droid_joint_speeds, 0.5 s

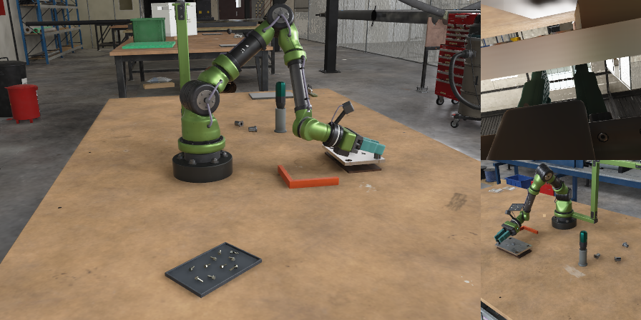R joints -20 48 -38 133 139 85 4, 483 -73 825, 95 2 -32, -2 100 0, 29. Camera -70 -1216 1199, 14 94 -32, 99 -15 -2

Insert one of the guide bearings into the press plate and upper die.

[0.00, -0.07, -0.01, -0.05, -0.02, -0.37, 0.18, 1.00]
